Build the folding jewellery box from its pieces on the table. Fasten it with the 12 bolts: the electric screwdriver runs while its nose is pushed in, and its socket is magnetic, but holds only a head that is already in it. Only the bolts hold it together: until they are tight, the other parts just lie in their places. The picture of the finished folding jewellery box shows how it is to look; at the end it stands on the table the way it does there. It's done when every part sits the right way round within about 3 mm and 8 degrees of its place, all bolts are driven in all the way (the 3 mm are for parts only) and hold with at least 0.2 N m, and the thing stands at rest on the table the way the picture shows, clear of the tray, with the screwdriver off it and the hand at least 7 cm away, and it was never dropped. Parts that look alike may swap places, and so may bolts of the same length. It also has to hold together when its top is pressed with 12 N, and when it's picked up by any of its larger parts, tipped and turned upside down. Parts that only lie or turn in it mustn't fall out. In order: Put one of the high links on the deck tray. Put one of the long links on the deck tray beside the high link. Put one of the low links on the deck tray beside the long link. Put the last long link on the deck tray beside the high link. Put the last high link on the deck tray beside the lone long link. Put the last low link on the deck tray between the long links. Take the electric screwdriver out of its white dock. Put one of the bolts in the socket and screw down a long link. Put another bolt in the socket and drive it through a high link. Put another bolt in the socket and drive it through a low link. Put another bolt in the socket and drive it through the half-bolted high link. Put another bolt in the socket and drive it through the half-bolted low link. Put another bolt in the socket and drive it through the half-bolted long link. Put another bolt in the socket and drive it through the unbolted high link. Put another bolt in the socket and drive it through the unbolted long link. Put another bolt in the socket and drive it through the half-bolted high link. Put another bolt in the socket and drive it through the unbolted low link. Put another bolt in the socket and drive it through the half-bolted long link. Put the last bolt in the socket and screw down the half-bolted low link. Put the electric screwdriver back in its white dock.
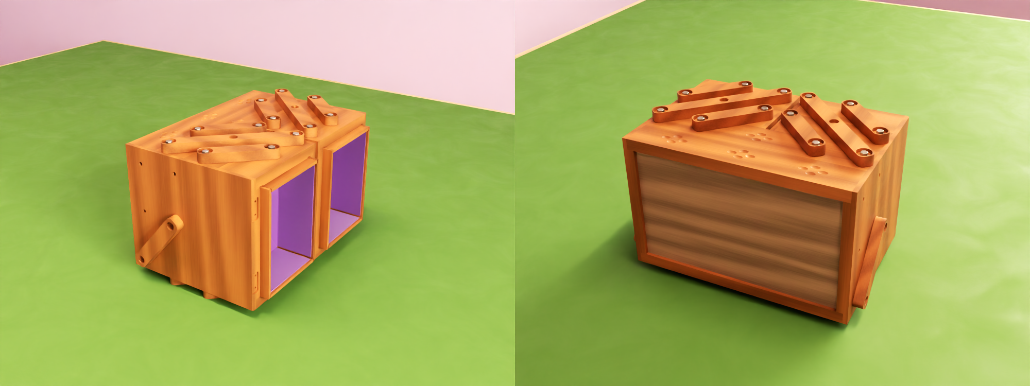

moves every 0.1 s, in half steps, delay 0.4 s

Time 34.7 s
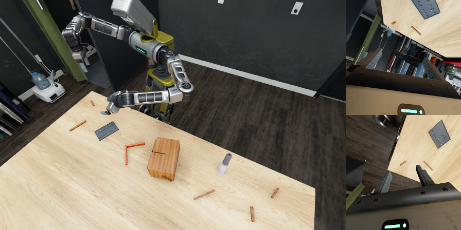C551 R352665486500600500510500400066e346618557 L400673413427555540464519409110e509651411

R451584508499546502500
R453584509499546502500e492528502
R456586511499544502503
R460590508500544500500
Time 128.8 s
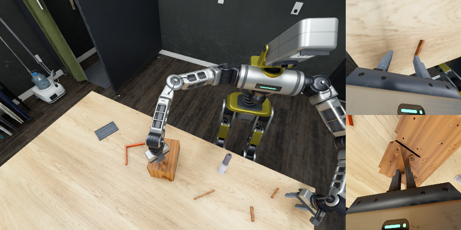C551 R473714345500600500583499556013e494639411 L640742300476594526437465570056e693676344

hold
R498508499
hold
hold
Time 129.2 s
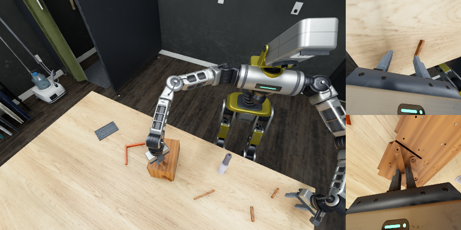C551 R473716345501600500583499556013e494640410 L640742300476594526437465570056e693676344

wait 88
L495500504499500497493
L490500513492500493500
L482500522487502490487
L477502530483502485500
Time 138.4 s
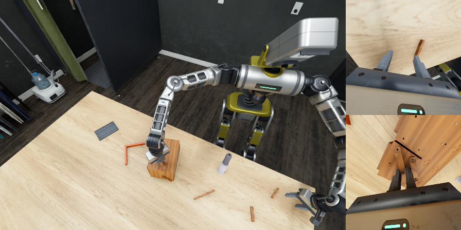C551 R473717345501600500583499556013e495641410 L640742300476594525437465570056e693676344

L476504537481500481494
L473506540479500480500
L476516537481502481500
L481528528483502485500
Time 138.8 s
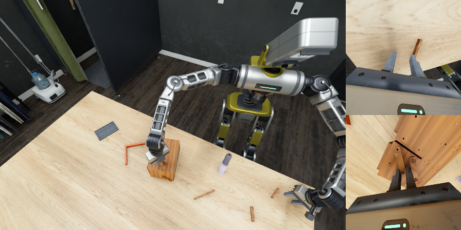C551 R473717345501600500583500556013e495641410 L638742303482597519436474572036e695676345

L487534518487500490500
L493532508
L496522502
L498512499
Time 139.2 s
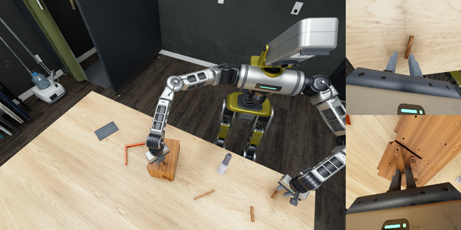C551 R473717345501600500583499556013e495641410 L633744311497600504434495575030e696676345

hold
L500500500
L500500500501500498470
hold
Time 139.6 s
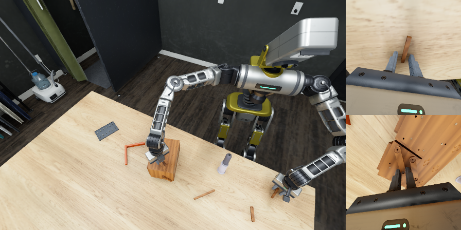C551 R473717345501600500583499556013e495641410 L631750313500600500434500575030e694679346

hold
hold
hold
hold
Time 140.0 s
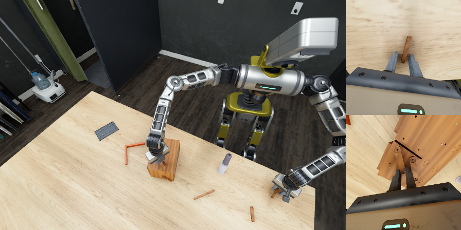C551 R473717345501600500583499556013e495641410 L631750313500600500434500575016e693679346

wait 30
R498506499498500499515 L498492499
R498504499498500499505 L498480499
R500502500 L496458500500498504500
R503498502 L492432502497492512500
R502492501 L484416504497482524500
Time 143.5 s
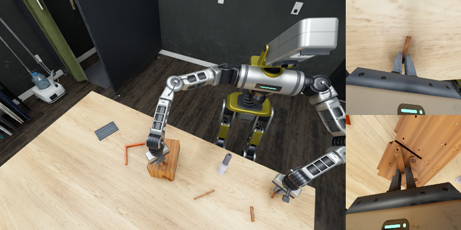C551 R473717345501600500583500556014e495641410 L631750313500600501434500575009e693679345

R499480502 L474416508498470538500
R506458501498498499500 L469420512502464548500
R517432499496496495500 L467420513503462553500
R533418496487490487504 L465418512506462555500
